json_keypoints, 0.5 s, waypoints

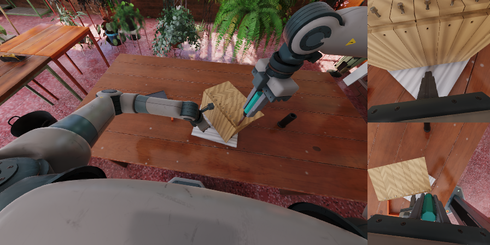R 439 -190 289, 0 1 -100, -96 -26 0, 28. L 512 -73 22, 30 -42 -86, -81 -59 0, 0. Base. Camera 120 10 656, 52 8 -85, 15 -99 0
{"right": {"points": [439.0, -191.2, 409.0, 462.0, -184.1, 289.1, 416.2, -196.7, 289.0]}, "left": {"points": [476.1, -22.9, 125.3, 503.6, -78.7, 22.2, 519.8, -67.0, 22.1]}, "base": [0.0, 0.0, 0.000]}

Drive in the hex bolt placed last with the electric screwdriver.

{"right": {"points": [439.9, -191.3, 403.5, 449.3, -188.6, 283.5, 430.0, -193.9, 283.5]}, "left": {"points": [476.4, -23.6, 115.5, 503.1, -78.4, 11.6, 519.3, -66.7, 11.5]}, "base": [-0.1, 0.2, 0.000]}
